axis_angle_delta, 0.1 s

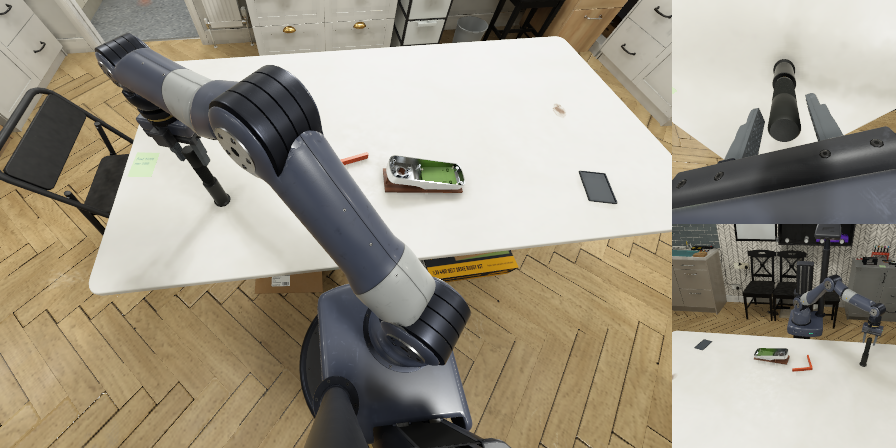R 474 446 187, 0 0 -100, -32 -95 0, 50. Base. Camera 5 149 676, 46 -5 -88, -10 -100 0

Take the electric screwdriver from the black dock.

position: 0.0 0.0 -2.1; rotation: 0.71 -0.63 0.32 0.1; gripper: 6.0
